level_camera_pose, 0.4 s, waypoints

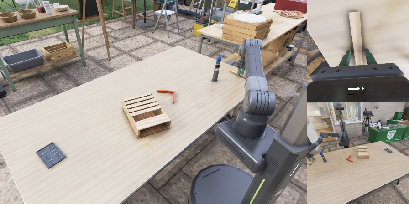R 728 867 1517, 0 100 0, -80 0 -60, 44. Base. Camera 1645, 0 61 79, 100 0 0
R682717629500600500420500440044 B500500500

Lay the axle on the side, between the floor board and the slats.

R682717629500600501420501440014
